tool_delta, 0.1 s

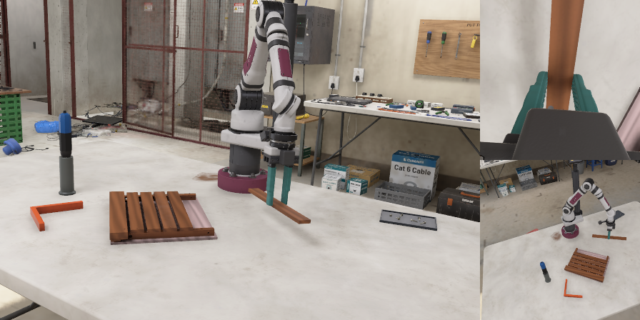R 113 393 1209, -3 100 -5, -92 -5 -38, 30. Camera 468, 1 24 97, 100 -5 0

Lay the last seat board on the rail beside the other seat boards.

R472544490495499504470
